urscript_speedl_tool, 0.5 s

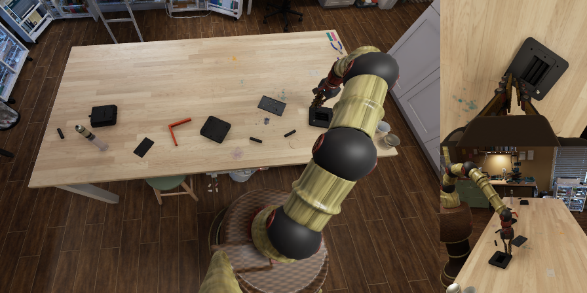R 532 899 661, 5 100 5, 39 2 -92, 8. Base. Camera 964, 0 91 42, 100 0 0

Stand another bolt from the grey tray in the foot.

speedl(in_tool([-0.001, 0.001, 0.009, 0.00, 0.00, 0.01]), a=5)
rq_move(245)
set_base([0.000, 0.000, 0.000])
